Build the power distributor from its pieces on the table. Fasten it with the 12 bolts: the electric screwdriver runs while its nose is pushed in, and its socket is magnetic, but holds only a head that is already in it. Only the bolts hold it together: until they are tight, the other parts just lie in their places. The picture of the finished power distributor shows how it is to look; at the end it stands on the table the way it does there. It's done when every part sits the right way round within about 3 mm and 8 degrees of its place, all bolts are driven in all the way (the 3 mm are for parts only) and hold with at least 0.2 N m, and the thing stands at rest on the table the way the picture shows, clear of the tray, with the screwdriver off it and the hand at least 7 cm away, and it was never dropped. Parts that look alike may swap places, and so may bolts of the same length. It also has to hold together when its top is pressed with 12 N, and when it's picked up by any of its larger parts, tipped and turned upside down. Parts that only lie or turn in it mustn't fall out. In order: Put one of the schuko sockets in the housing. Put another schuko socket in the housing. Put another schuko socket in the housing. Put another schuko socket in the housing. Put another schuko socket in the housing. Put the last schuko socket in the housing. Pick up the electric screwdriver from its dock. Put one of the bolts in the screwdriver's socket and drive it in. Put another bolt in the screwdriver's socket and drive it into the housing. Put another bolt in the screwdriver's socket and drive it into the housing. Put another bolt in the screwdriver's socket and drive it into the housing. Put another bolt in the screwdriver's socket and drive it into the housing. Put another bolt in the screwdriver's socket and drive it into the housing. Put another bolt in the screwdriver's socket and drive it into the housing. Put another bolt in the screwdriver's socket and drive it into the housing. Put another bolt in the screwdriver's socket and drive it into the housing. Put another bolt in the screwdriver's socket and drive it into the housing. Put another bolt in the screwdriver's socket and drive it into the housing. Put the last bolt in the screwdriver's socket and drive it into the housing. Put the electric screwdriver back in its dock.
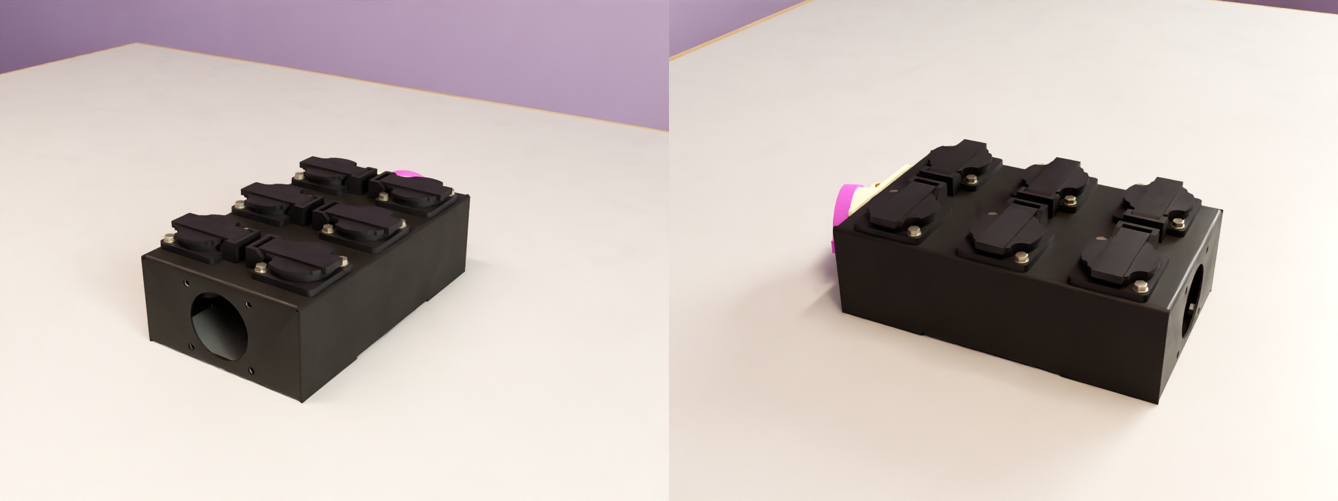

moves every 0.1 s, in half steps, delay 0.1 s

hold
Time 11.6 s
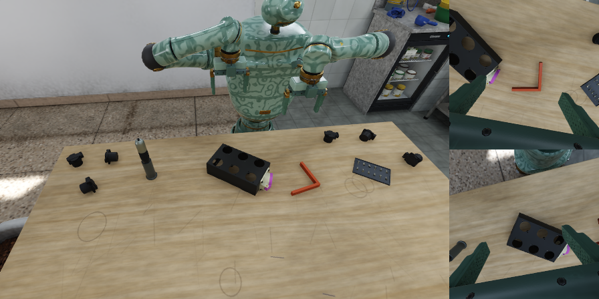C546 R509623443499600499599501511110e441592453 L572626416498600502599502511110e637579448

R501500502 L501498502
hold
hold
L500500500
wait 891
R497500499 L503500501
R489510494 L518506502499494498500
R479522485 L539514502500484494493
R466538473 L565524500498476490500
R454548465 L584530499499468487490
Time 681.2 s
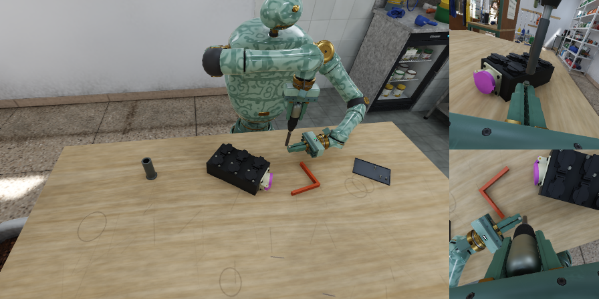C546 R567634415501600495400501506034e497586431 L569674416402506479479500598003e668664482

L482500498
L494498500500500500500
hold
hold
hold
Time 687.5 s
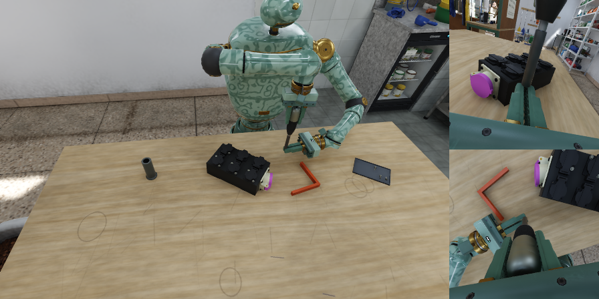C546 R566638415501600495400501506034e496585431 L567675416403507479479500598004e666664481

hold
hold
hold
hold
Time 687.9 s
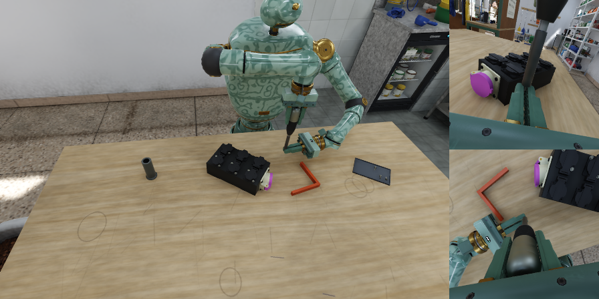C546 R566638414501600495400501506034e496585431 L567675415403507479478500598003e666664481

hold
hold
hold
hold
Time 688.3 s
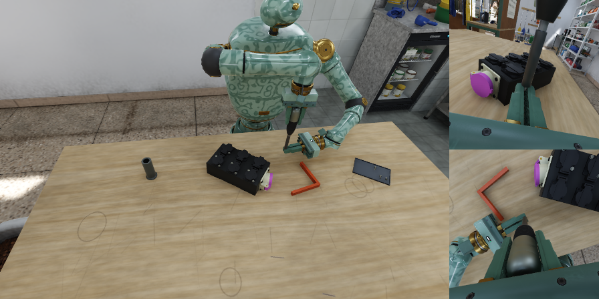C546 R567638414501600494400502506034e496585431 L567675415403507479479500598003e666664481

hold
L501494502
hold
hold
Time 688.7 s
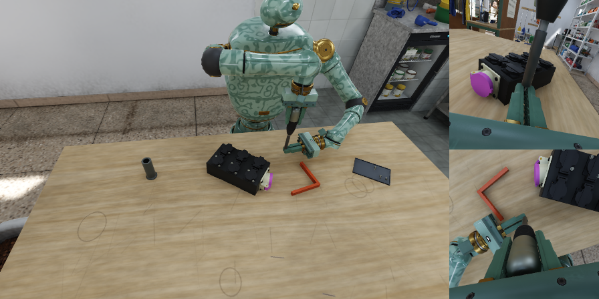C546 R567638414501600495400501506034e496586431 L567675415403507479479500598004e666664481

hold
hold
hold
hold
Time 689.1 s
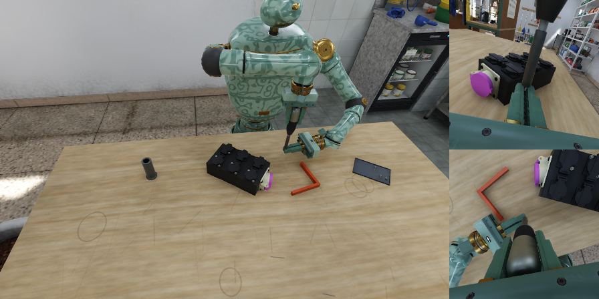C546 R567638414501600494400501506034e496585431 L567675415403508479479500598004e667664481

L500494500499500503514
L500496500501500502512
L499496503
hold
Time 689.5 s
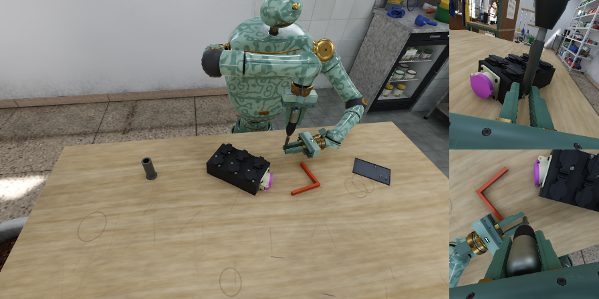C546 R566639414501600495400501506034e496586431 L567674415402507479479500598016e666664481

L510502505
L528502506
R494490502 L552504507494502496500
R486478503 L573508510487506488500
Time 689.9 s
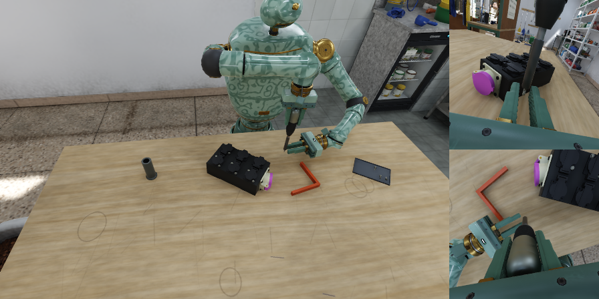C546 R566639414501600495400501506034e496586431 L573675416402508479479501598016e669663484

R466476507 L587510507473510474500
R441484508 L589512502459516460500
R422494509 L588512493450522451500
R414496510 L589514491446524446500
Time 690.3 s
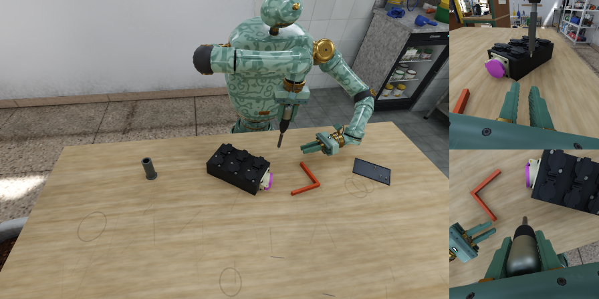C546 R555636416501600495400501506034e484584432 L592677416405528485494531595016e678654487

R413496513 L593514489446526446500
R413498515 L594512489447530448500
R415498512 L596512488452536448496
R414498510 L595512490456544449500
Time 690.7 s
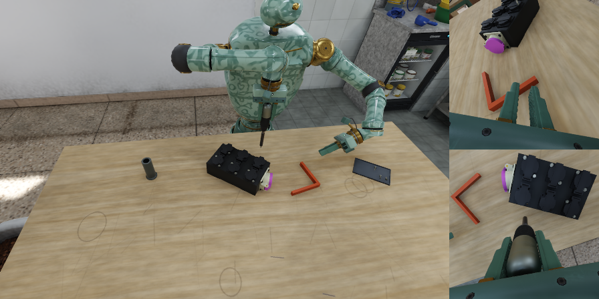C546 R537636418501600495400502506034e467585437 L612680414418557488530560574014e683645487

R421500512 L595510490460548449496
R432502512 L596510488462550448500
R452508508 L596510488466550451500
R474516504 L594508489469550454500
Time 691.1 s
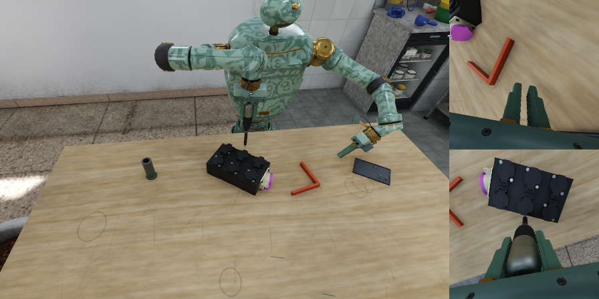C546 R522638420501600495400501506034e454587444 L635682411443582495576555533010e684639485

R490522502 L589508491476552456500
R496520501 L582506491484552459500
R499512503 L579506493489552461500
L579506493492552462500
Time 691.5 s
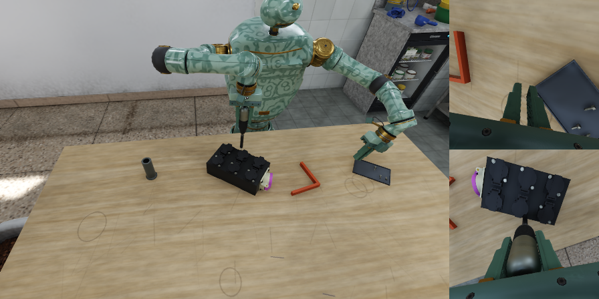C546 R521642420501600495400501506034e452590444 L650683409465594500594535499010e683637481

L576506491494552464500
L578504491494552464500
L570510492494548468500
L556520495494538474500
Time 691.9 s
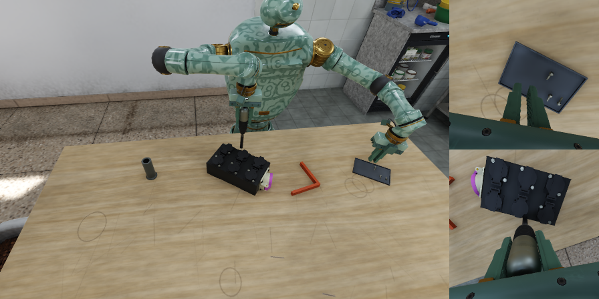C546 R521642420501600495400501506034e453590444 L666684407490599504592511463010e682636478

L537532496497526482500
L520538496497514488500
L508538499498506494500
L503534501
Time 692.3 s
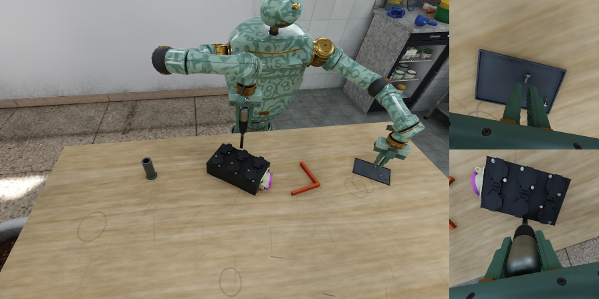C546 R521642420501600495400501506034e453590444 L671692406499600503587502452010e681639479

L501524502
L500510500
hold
hold
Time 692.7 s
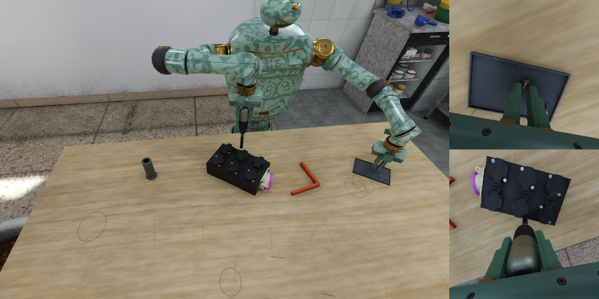C546 R521642420501600495400501506034e453590444 L671695406499600503587502452010e681640479

L499500503
hold
hold
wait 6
L500502500502500499500
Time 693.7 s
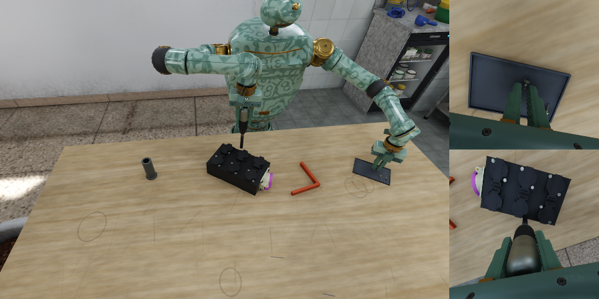C546 R521642420501600495400501506034e453590444 L671695406499600503587502452010e681640479

L500506500
L500510500
L500514500
L500514500
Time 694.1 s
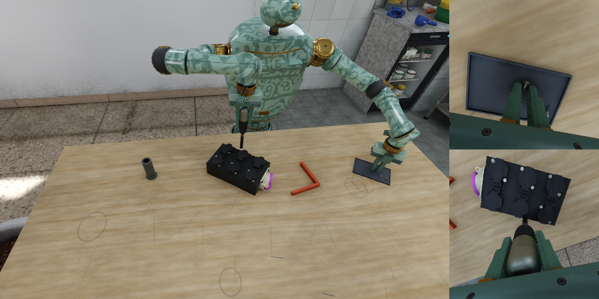C546 R521642420501600495400501506034e453590444 L671698406499600504587502452010e680641478

L501512502
L501512502
hold
L501510502
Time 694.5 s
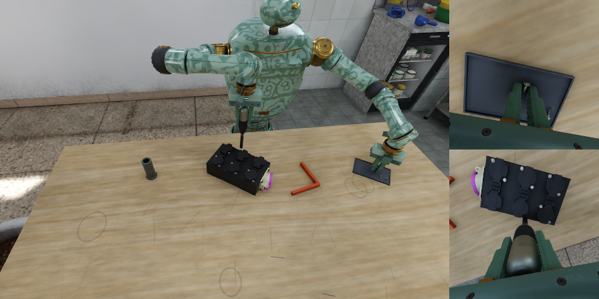C546 R521642420501600495400501506034e453590444 L671698406499600503587502452010e680642478

hold
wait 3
R502498499
hold
L501508502502502499497
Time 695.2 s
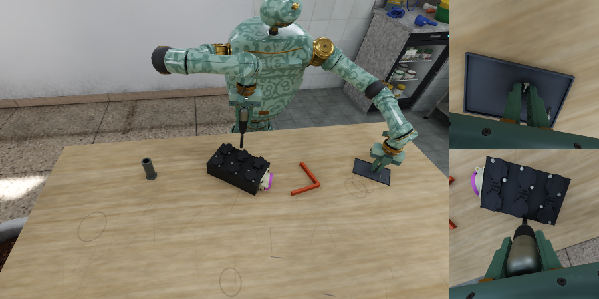C546 R521642420501600495400501506034e453590443 L671698406499600503587502452010e680642478

hold
L501510502500500500500
L501510502500500500497
hold
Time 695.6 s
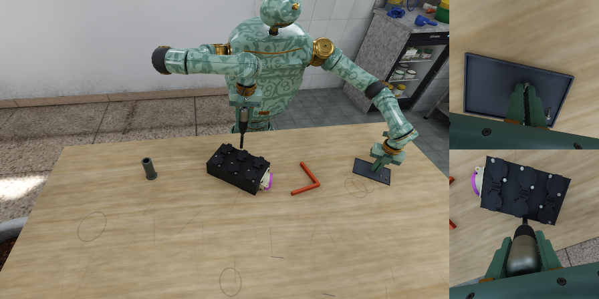C546 R521642420501600495400501506034e453590443 L671698406499600503587502451003e680642478

hold
hold
hold
L501508502502500499506
hold
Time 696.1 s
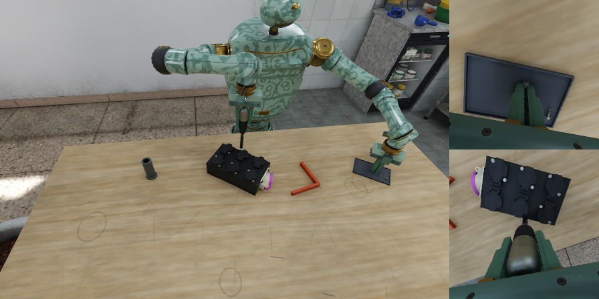C546 R521642420501600495400501506034e453590443 L671698406500600503587502451003e680642478

hold
hold
hold
hold
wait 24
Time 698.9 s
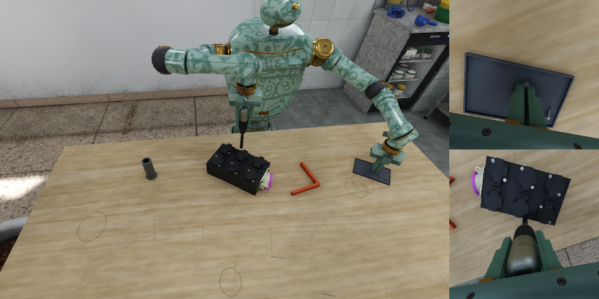C546 R521642420501600495400501506034e453590443 L671698406500600504587502451003e680642478

hold
hold
hold
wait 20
R501498497
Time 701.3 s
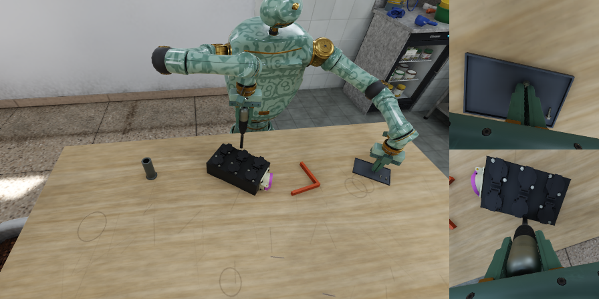C546 R521642420501600495400501506034e453590443 L671698406500600504587502451003e680642478

R500500496
R500504496
R500508500
R500510500
